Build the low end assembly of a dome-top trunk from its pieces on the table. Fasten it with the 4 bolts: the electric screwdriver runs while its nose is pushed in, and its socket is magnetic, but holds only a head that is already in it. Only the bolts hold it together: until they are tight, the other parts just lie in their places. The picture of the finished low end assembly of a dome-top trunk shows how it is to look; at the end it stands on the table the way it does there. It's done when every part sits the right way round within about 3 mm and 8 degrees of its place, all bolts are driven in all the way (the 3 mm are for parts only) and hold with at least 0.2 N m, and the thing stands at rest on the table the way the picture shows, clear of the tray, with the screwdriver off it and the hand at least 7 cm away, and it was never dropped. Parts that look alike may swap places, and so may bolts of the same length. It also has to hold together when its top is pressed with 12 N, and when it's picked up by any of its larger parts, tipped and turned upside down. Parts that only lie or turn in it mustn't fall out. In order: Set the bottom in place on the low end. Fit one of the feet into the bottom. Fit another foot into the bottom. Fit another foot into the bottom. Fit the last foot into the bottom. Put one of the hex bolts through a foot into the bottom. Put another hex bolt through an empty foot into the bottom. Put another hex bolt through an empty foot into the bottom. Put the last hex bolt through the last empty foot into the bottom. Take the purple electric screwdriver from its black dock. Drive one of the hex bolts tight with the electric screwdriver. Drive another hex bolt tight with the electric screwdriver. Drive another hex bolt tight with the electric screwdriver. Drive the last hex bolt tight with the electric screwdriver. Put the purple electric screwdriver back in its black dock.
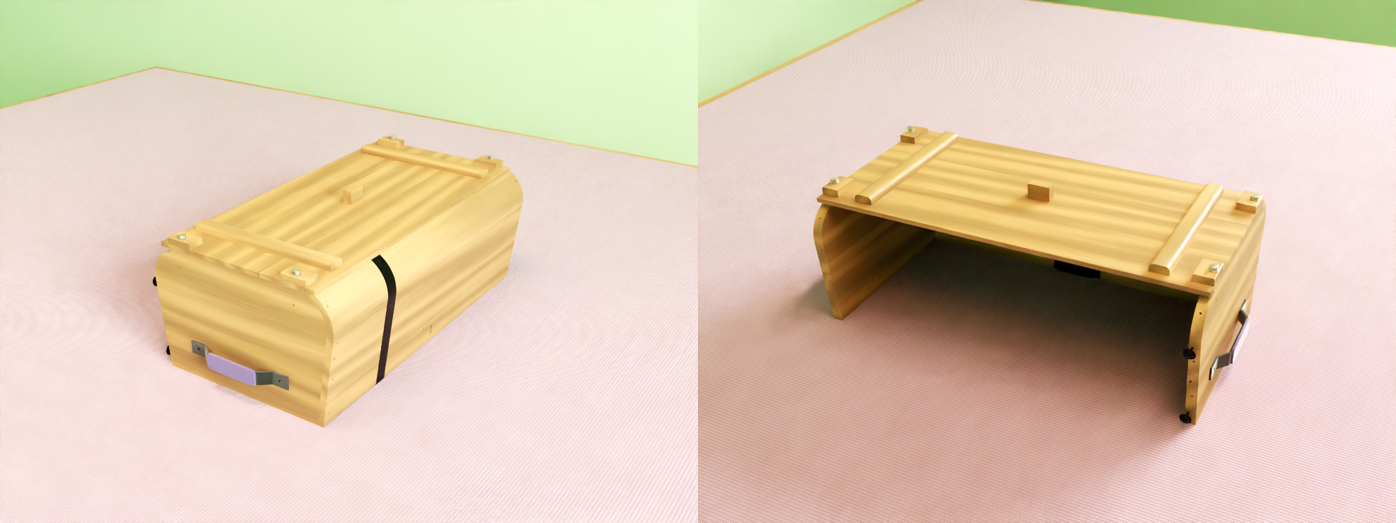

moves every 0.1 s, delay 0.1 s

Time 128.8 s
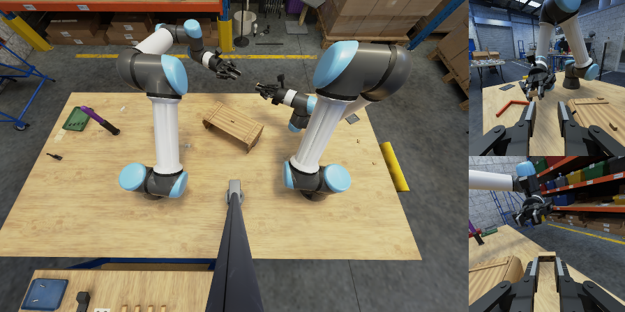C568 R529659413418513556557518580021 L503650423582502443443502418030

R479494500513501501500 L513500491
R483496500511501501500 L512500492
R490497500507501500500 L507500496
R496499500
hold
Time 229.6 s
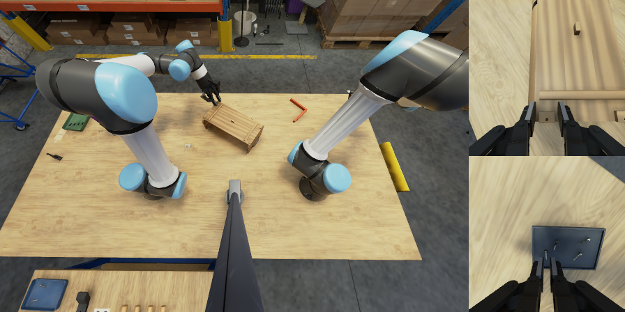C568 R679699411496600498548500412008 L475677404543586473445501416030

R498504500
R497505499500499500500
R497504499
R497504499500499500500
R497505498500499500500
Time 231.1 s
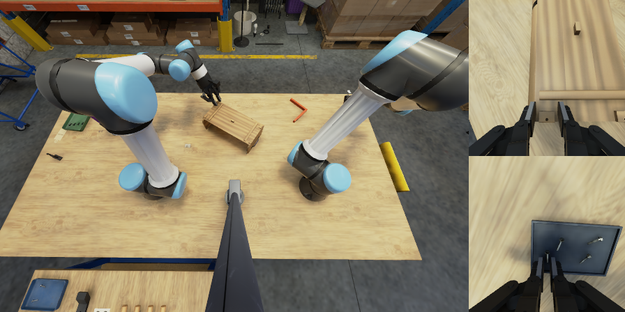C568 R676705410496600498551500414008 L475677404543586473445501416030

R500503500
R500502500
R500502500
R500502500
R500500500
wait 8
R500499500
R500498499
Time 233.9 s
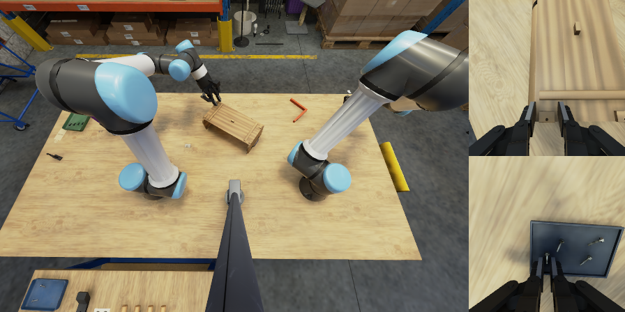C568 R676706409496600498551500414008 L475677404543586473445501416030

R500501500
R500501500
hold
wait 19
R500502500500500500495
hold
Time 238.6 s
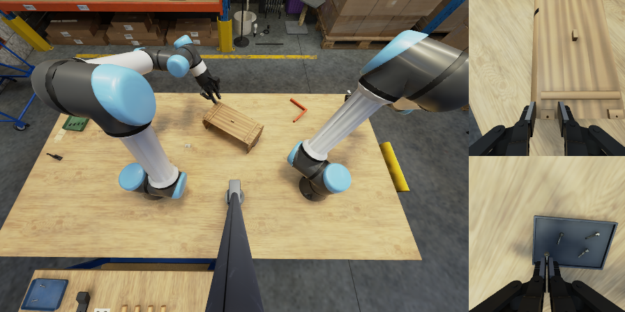C568 R674701409496600499553502415002 L475672404543586473445501416030

R465486501507486508500 L510484502501500502500
R457487502509483509500 L516485505502501503500
R452488502511481510500 L521486507503501504482
R449487502513480510500 L524487508504500505500
R449487502514481510500 L526486508504500506500
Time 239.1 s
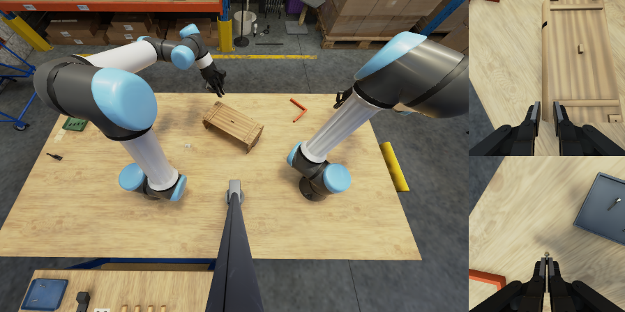C568 R653693410480597511573523436002 L482664407538589476444501417010

R450488502515481509500 L528486507504501506500
R450489501515481508500 L530487507505501506500
R449488501516482508500 L532486509505500506500
R450487502517483508500 L532485510505500507500
R450486501518482507500 L533485510505501507500
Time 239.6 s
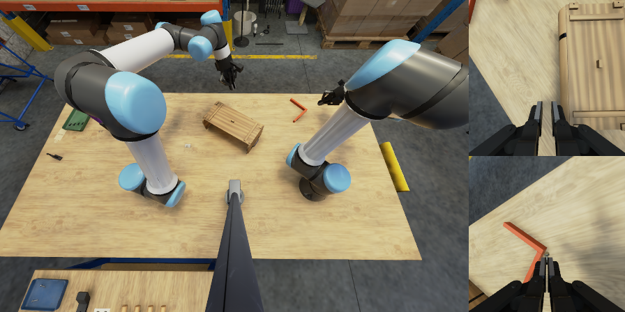C568 R625687411460588527584547474002 L499656411526595483444501417012

R450485500519483506500 L532486510505501506500
R451484502519484505500 L530487511505501506500
R451484503520485505500 L530487511505501506500
R451486502521485505500 L529489510504500506500
R450488501522486504500 L527491508503500505500
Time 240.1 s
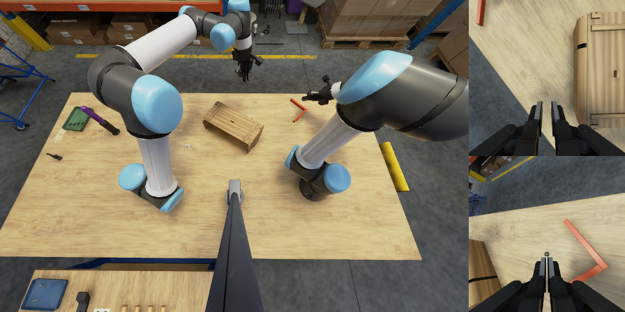C568 R598679411443572540581555518002 L516648417514599491442501418012

R450488500522487504500 L524494505503500504500
R450488499523487503500 L521497503503501504500
R450488500523488503500 L516502500
R450487501524490503500 L512507497501500501500
R450487501524491503500 L509509496
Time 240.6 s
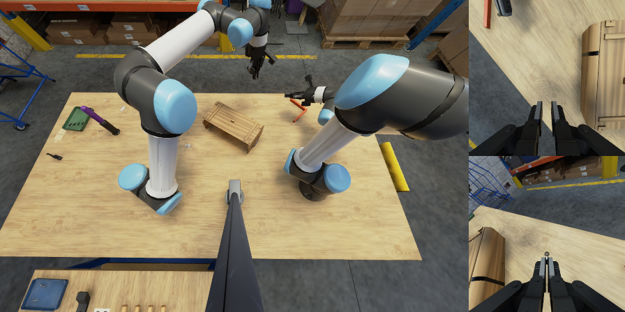C568 R571672412430551550571542557002 L527647419507600495442500419012

R450488501525491502500 L508509495
R451488501524492502500 L506508496
R454489501523493502500 L504507497
R461491500520494502500
R469492500517495502500
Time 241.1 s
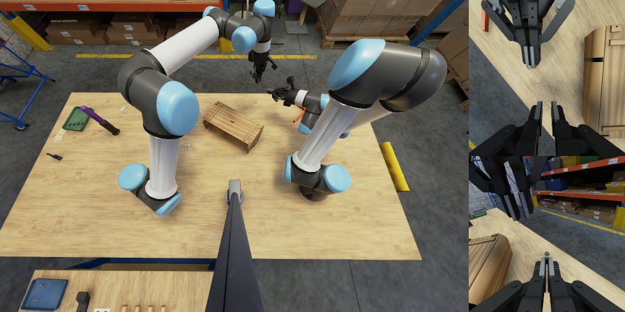C568 R545666412422529556561514578002 L530651416507600495442500419012

R476492500513497502500
R482493500510498502500 L500500500
R491496501
hold
R500501501501500501500
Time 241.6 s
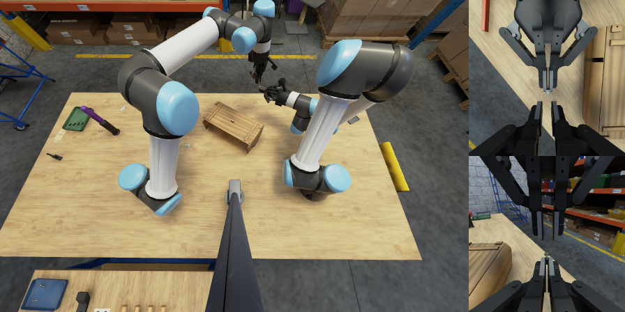C568 R536662412420517557558501581002 L530651417507600496442500419012

hold
R500500500
L500500500
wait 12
L501500499
L503502497
L506503495
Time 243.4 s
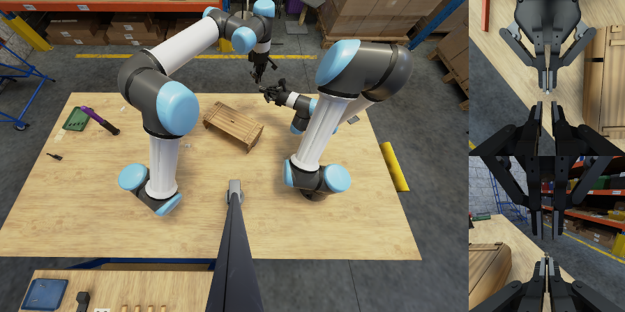C568 R536662412420516557558500581002 L530651416507600496442500419012

L506504495
L504505496
L502505497
L501504499
L500502500
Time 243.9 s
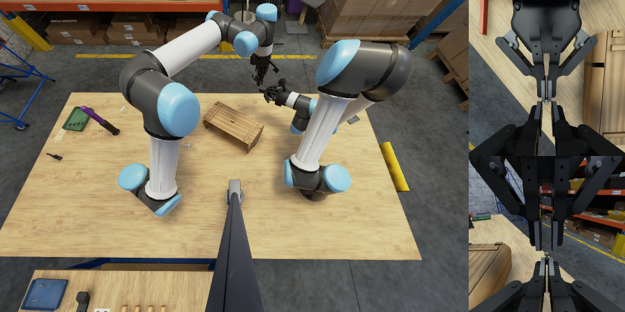C568 R536662412420516557558500581002 L532654414507600495442500419012

hold
L500500500
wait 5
L501501500
hold
hold
hold
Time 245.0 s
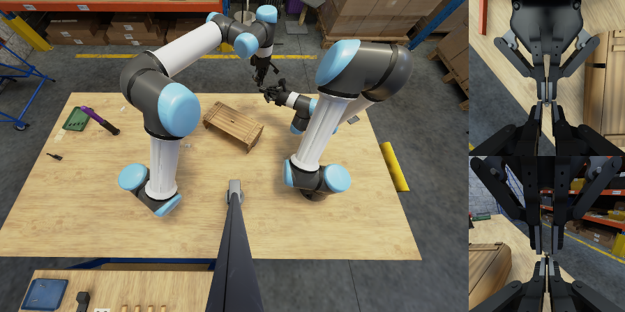C568 R536662412420516557558500581002 L533655414507600495442500419012

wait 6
L500501500
hold
L500502500
hold
L500502500
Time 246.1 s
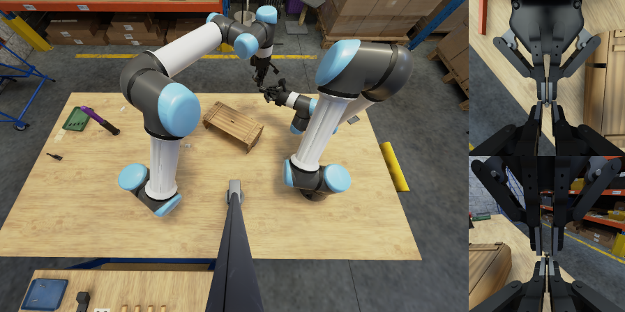C568 R536662412420516557558500581002 L533655414507600495442500419012

hold
L500501500
L500501500
L500502500
hold
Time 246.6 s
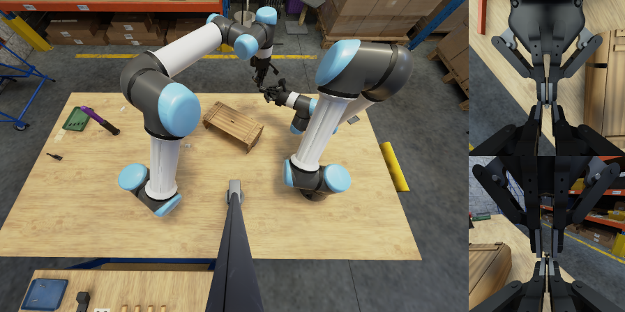C568 R536662412420516557558500581002 L533656414507600495442500419012

L500501500
L500501500
L500502500
hold
L500502500
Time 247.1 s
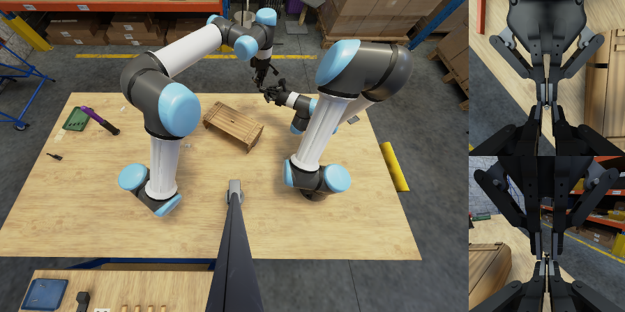C568 R536662412420516557558501581002 L533657414507600495442500419012

hold
L500502500
hold
hold
hold
L500501500
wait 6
L500501500500500500488
hold
hold
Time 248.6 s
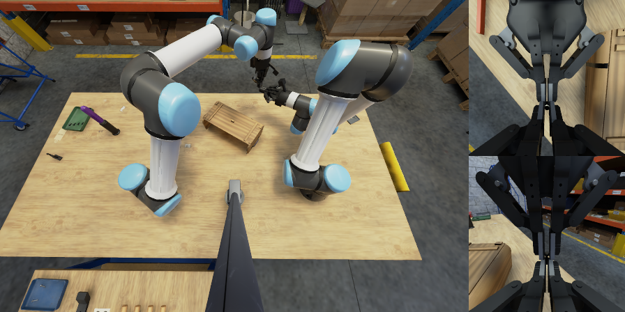C568 R536663412420516557558500581002 L533657414507600495442500419006

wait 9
R500499500500500500514
R500499500500500500505
hold
R500500500
hold
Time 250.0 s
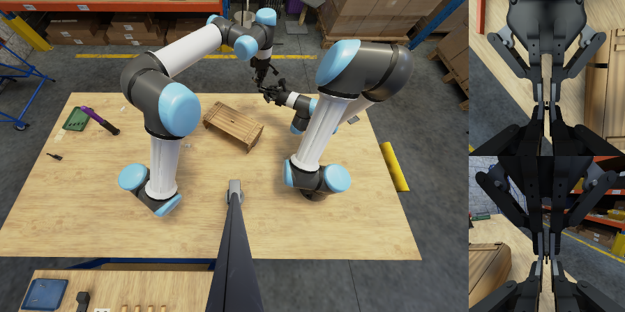C568 R536662412420517557558500581011 L533657414507600495442500419006

hold
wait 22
R503499498 L500499500
R508499495 L500495501
R513500493 L498491502
R515501492498500500500 L495491500
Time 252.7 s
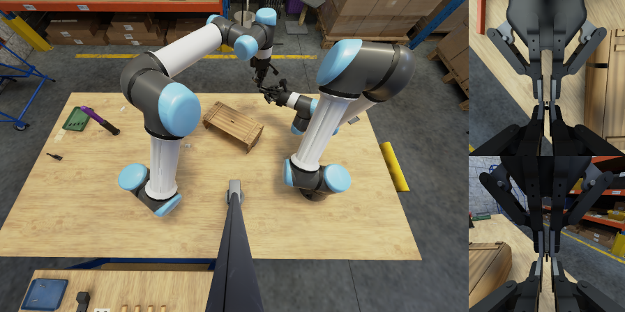C568 R537662411420516557558500581011 L533656414507600495442500419006

R520502493494501500500 L489494497
R527504494489502501500 L482497494
R534506497485503501500 L476499492
R538508499481504501500 L471500490
R540510500478505501503 L468502488
